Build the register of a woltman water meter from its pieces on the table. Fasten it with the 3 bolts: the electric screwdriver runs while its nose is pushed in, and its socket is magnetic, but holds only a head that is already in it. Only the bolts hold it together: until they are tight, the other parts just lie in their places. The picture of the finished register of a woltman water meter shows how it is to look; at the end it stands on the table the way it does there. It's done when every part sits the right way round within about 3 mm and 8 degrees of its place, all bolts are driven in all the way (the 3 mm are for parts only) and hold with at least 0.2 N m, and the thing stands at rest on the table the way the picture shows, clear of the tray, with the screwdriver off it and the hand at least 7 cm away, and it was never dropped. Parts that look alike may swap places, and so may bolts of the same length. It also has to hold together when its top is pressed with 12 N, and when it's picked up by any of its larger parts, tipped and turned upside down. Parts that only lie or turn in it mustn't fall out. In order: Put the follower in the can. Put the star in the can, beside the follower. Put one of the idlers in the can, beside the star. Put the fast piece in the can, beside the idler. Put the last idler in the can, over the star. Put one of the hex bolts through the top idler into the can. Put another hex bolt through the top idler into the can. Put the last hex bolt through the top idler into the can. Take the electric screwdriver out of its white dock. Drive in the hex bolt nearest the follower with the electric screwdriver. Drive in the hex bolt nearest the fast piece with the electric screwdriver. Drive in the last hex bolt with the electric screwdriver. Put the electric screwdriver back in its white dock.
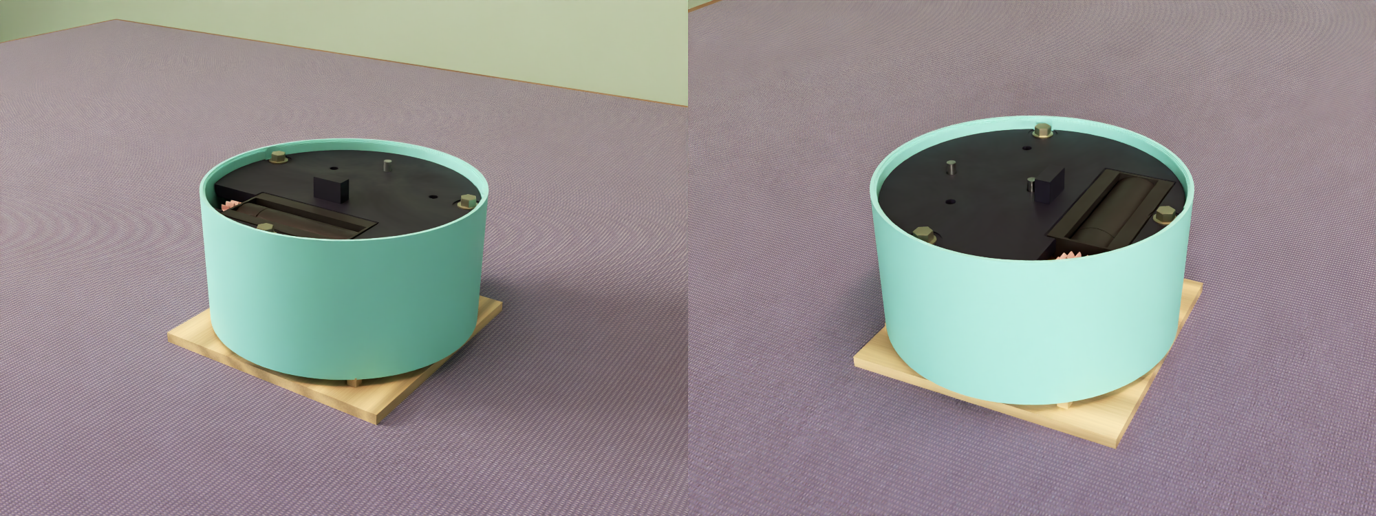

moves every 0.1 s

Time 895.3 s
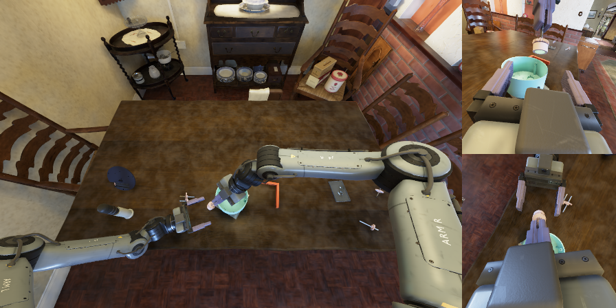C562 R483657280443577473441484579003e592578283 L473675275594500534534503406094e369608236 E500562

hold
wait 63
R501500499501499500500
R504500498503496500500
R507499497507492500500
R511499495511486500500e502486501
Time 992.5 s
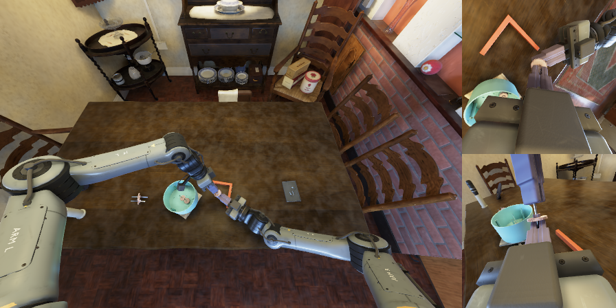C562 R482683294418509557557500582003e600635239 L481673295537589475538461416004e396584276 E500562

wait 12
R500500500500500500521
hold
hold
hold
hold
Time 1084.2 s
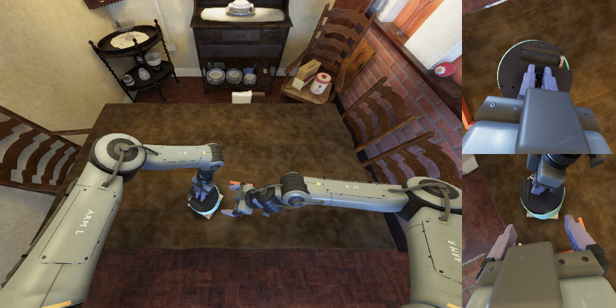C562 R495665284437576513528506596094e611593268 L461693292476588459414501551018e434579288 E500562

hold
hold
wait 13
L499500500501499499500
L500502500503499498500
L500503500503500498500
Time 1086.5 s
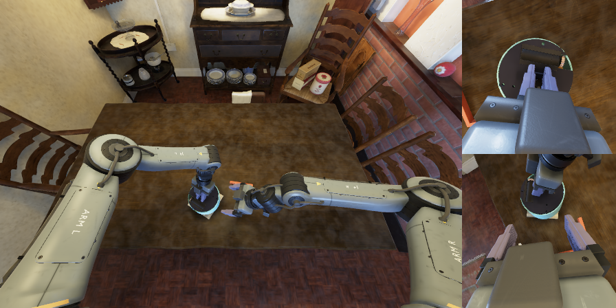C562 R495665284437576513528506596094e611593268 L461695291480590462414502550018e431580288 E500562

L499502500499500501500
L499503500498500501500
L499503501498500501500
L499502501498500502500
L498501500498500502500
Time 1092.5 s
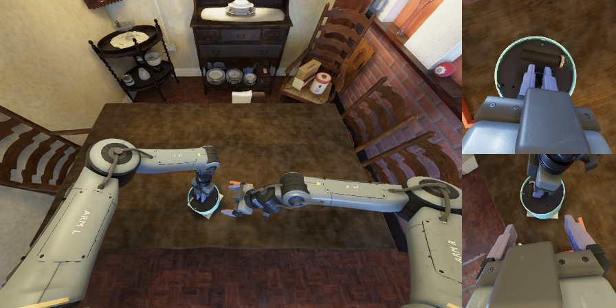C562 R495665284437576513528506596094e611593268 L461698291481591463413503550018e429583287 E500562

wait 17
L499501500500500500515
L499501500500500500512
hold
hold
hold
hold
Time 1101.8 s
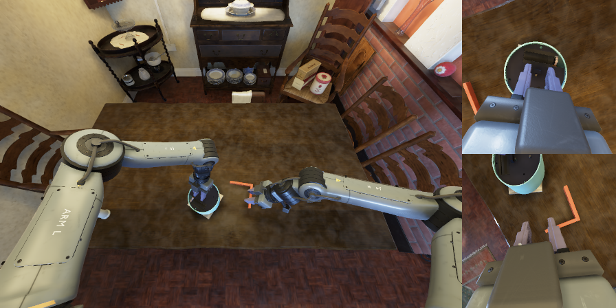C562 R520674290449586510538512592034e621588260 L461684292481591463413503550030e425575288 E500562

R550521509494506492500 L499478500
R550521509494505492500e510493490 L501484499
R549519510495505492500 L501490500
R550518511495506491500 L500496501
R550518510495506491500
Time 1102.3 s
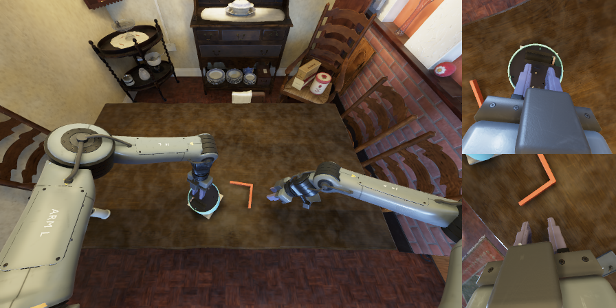C562 R548685295464593505550514586034e627586254 L461678292481591463413503550030e423570288 E500562

R550518511496506492500
R551518511496506491500e503496497
R551518510496506491500
R550518511496507491500 L500500500
R550519509496507491500
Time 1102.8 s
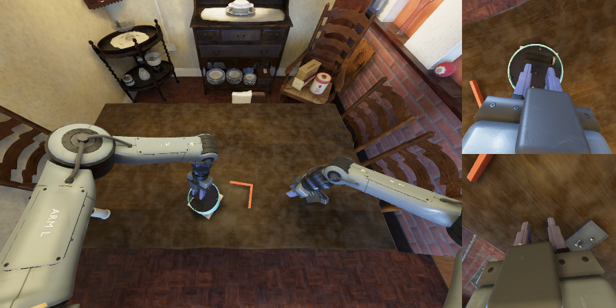C562 R576696301480598501562512578034e628585252 L461678291481591462413503550030e423571288 E500562

R550517511497506491500
R551517511497506491500e495501506
R550517510497507491500
R550516510497507491500
R548516508498506491500
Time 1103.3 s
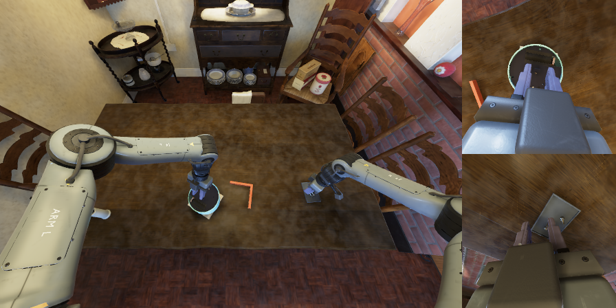C562 R604706307496600496573505569034e626588255 L461679291481591462413503550030e423571288 E500562

R541513507498505492500
R532510506499504494500
R523507504499503496500
R514504501499502497500
R506501501
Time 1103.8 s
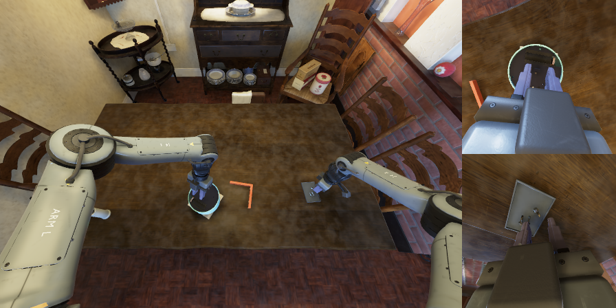C562 R618710309504600494577500564034e622591258 L461679291481591462413503550030e423571288 E500562

R501500500
hold
hold
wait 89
R500501500500498499477
R501502500499496498500
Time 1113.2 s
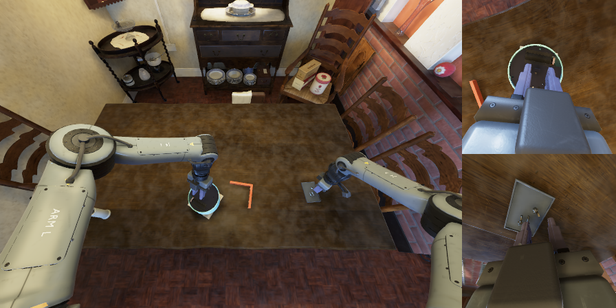C562 R618710309505600494576500564034e622591258 L461679291481591462413503550030e423571288 E500562

R500503500497493496500e491499511
R500504500495489494500
R500506501494487493500
R501507500494486493500
R501508499494488494500
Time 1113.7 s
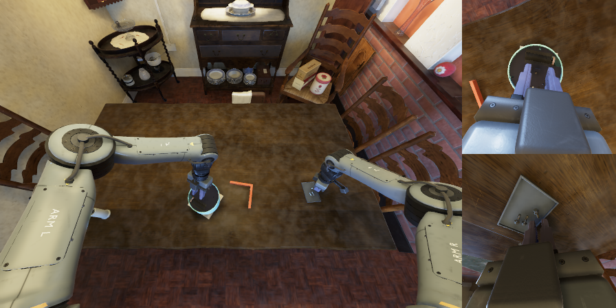C562 R618712309517598488561499579011e615592265 L461678292481591462413503550030e423571288 E500562

R502509499496492496500
R502510499498496498500
R503510499
R501509499
R501506498
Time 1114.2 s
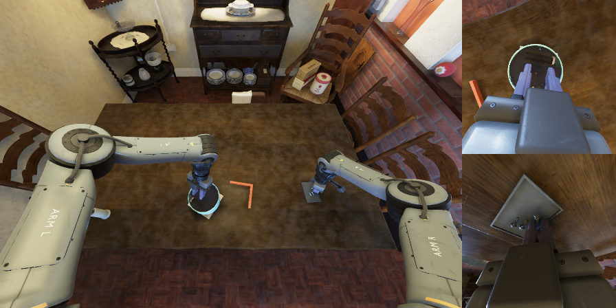C562 R619718308522596485554500584011e609597268 L461678291481591462413503550030e423571288 E500562

R501503499
hold
hold
R500501500500500499489
hold
R501501500500500500500
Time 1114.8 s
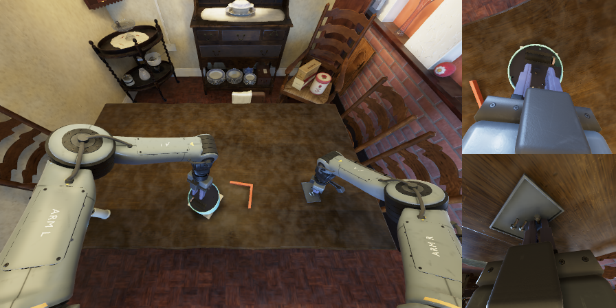C562 R619718308523596486554500584011e609597268 L461678291481591462413503550030e423571288 E500562

hold
hold
R499501498
hold
hold
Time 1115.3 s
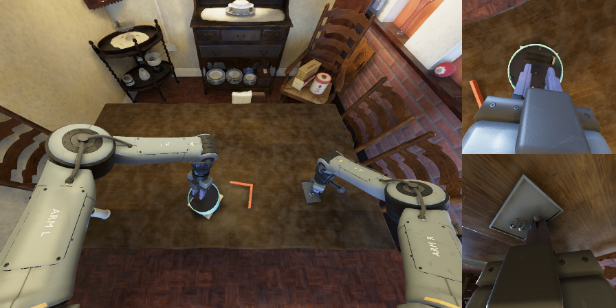C562 R619718308523596486554500584004e609597268 L461678291481591462413503550030e423571288 E500562

hold
hold
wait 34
R500498500 L502500500501499500500
R500494500 L506500500502498500500
R497489500501500501500 L511501501503496500500
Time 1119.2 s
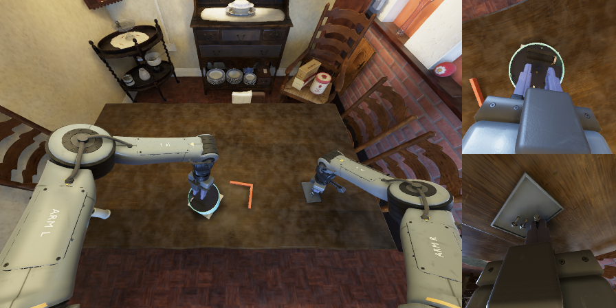C562 R619716308523596486554500584004e610596268 L463678292482592464412502548030e423571288 E500562

R492485500503501502500 L516501501504495500500
R482485498506502504500 L520501500505494501500
R472487497509503507500 L523502500506492501500
R462490495512503509500e525487480 L525503500506491500500
R453493494515504511500 L524503502506491500500
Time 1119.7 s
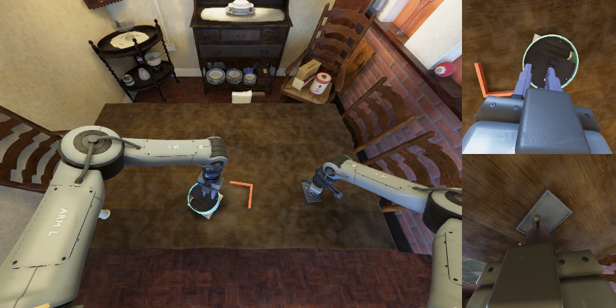C562 R604709306511599502559492581004e621588260 L475679292486595471406496535030e427572288 E500562

R448494493516505512500 L525502502506491500500
R448494493516505513500 L525501501506491500500
R447494494516504514500 L525502501506491500500
R447495493515504515500e509505483 L525503501506491499500
R447494493515504515500 L525502501506491499500
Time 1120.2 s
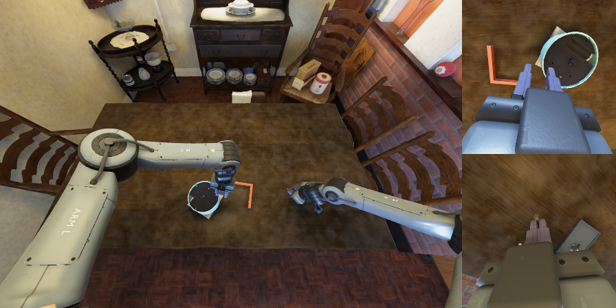C562 R575706302487594530569486572004e630590248 L489680293490598480402494517030e434576288 E500562

R447493494515504515500 L524501502506491499500
R448493494515504515500 L525502501506491499500
R448493493515504515500e496518494 L525502501506491499500
R449493493515503516500 L526501502506491499500
R449493493515503516500 L525501503506491498500
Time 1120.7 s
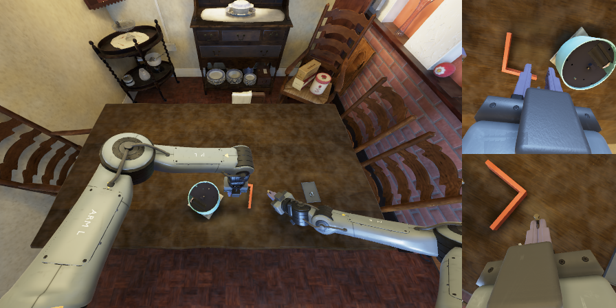C562 R546702299465576556577489562004e629599244 L503682294495599490400495499030e442579288 E500562

R448493491514503516500e483534501 L525502501505491498500
R448491491514502516500 L525502500505491498500
R454491492513502515500 L524501501505492498500
R461493493511502513500e476532500 L520501501504493498500
R471495495508501509500 L514501501503495499500
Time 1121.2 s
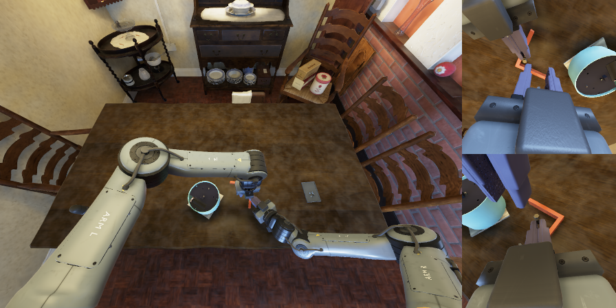C562 R521696294451550572582498557004e618617244 L515682294499600498401499483030e450581287 E500562

R480496497505500506500 L510500501503496499500
R490499498503500504500
hold
R499500500 L500500500
hold
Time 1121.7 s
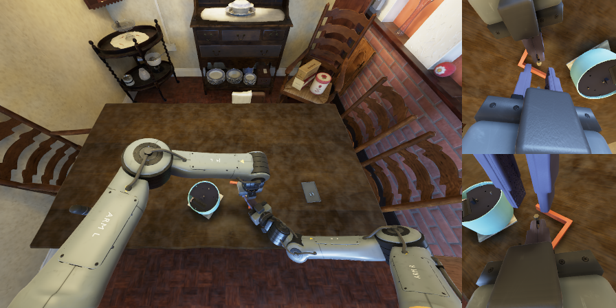C562 R518696294449545573582500557004e614622243 L517682295500600500402500481030e451582287 E500562

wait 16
L500501500500500500481
L500504500500501500500
L500507500500503500500
L500511499500505500500
L501513499500506500500
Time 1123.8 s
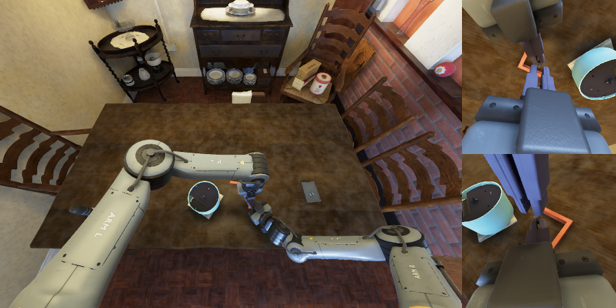C562 R518696294449545573582500557004e614621243 L517685295500600500401500485011e452583286 E500562

L501513500500505500500
L500510500500503500500
L499508500
L499506500
L499503500
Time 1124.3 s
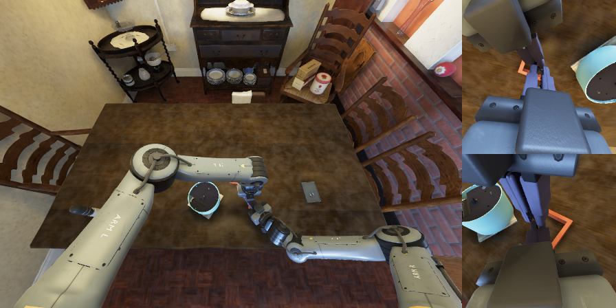C562 R518696294449545573582500557004e614621243 L517690294500600500400500490011e453586285 E500562

L500502500
L500502500500500501489
Le503497500
hold
hold
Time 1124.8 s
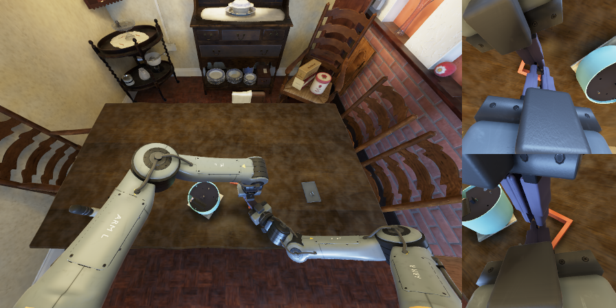C562 R518696294449545573582500557004e614621243 L517690295499600500400499490011e454585286 E500562

hold
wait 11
R500499500500500500514
hold
hold
hold
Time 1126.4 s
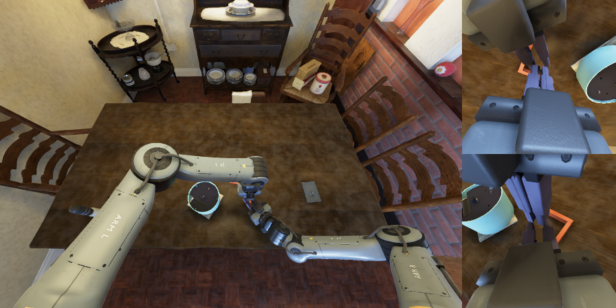C562 R517695293449545573582500557017e614621243 L517690295499600500400499490007e454585285 E500562

L499502498500501500500
hold
hold
L499501499
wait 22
R503499500 L498500499
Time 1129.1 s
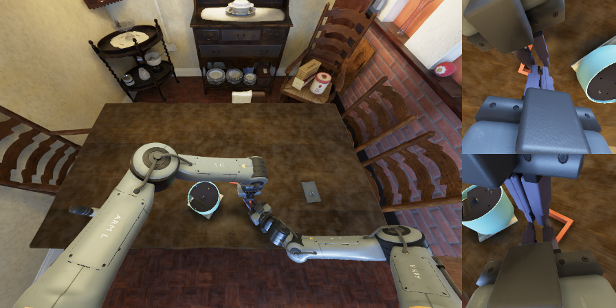C562 R517695293449545573582500557017e614621243 L517690295500600501400500491007e454585286 E500562

R504497498 L497497500
R508495496501499497516 L493493503
R514494495502496492500 L487487505
R521490497503493487500e518476501 L478484507
R528487499503489481500 L470483509
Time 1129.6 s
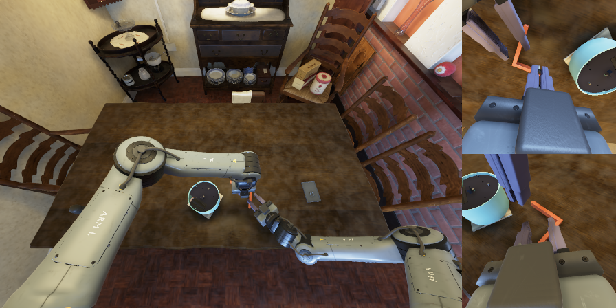C562 R525691292450550571576486563034e620615243 L509684297499600501400499491007e447581287 E500562

R534485503504485475500 L462484509
R539484506505482471500 L457485509
R540484508505479470500 L454489510
R541484508505477470500 L453494510
R541484508504476470500 L453501509499500500500
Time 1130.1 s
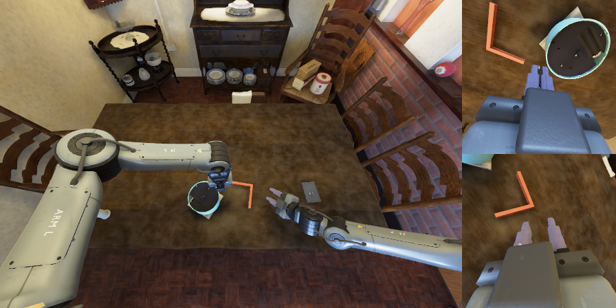C562 R547682295459569559528448580034e635592238 L484679302499600500400499491007e424575288 E500562

R542484507503475471500e515463485 L454507509e463496493
R542488508502473473500 L454513510
R542494507501472474500 L454518509
R542502506500471475500 L457518508
R542511507499470476500 L463515507
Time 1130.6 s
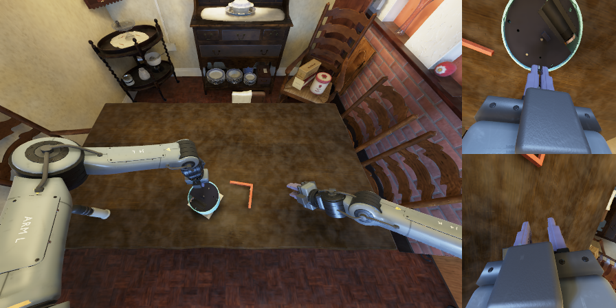C562 R570679299471585543457448574034e641577231 L460686307499600499400499491007e406575283 E500562

R543520508499470477500 L471511506
R542527508498469479500 L479508504
R541532507496468480500 L488505501
R540533507496467481500 L495502500
R541533506495466483500e488510523
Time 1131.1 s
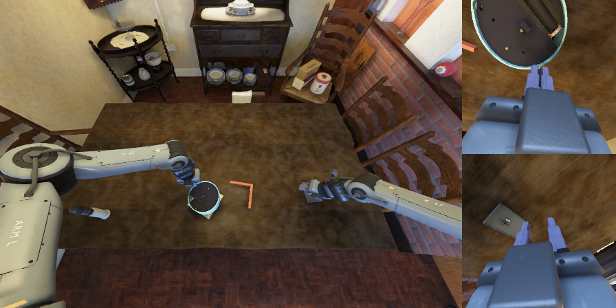C562 R593695303485596524408478532034e637577240 L452689308499600500400499491007e399577280 E500562

R542533505494466485500
R539529505494468487500e485512523
R534523505494472488500e486513519
R526518502495478491500
R518513502496485494500
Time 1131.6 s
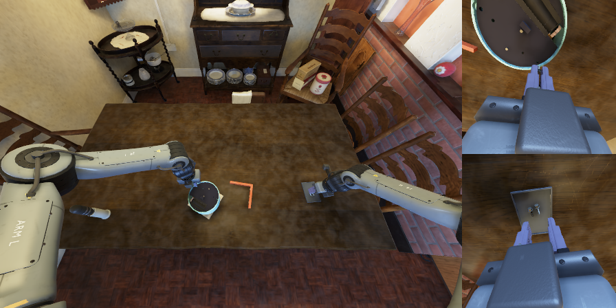C562 R611709305497600508402499482034e630584251 L452690308499600500400499491007e400577280 E500562

R512507502498491497500
R505502501499496499500
hold
hold
hold
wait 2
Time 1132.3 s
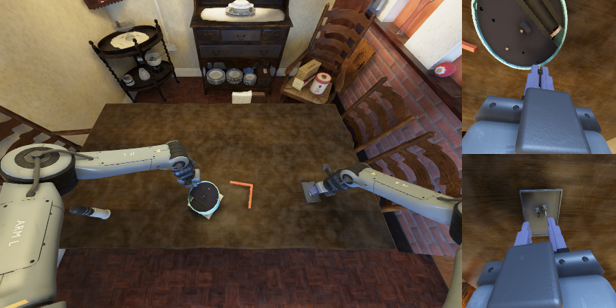C562 R613710306498600507403500476034e628585253 L452690308499600500400499491007e400577280 E500562

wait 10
L500502500
L501505501
L502507501500500499500
L502508501
L500508500
